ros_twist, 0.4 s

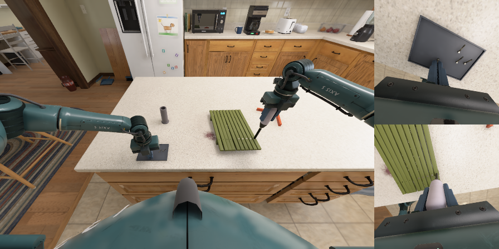R 521 -354 181, 1 1 -100, 3 -100 -1, 33. L 430 179 15, 0 0 -100, 21 -98 0, 1. Base. Head 0 45. Camera 109 0 549, 71 0 -71, 0 -100 0

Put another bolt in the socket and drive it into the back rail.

right_twist: {linear: {x: 0.000, y: 0.000, z: 0.000}, angular: {x: 0.00, y: 0.00, z: 0.00}}
right_gripper: {position: 0.000}
left_twist: {linear: {x: 0.000, y: 0.000, z: 0.000}, angular: {x: 0.00, y: 0.00, z: 0.00}}
left_gripper: {position: 0.000}
cmd_vel: {linear: {x: 0.000, y: 0.000}, angular: {z: 0.000}}
head: {pan: 0.00, tilt: 0.00}
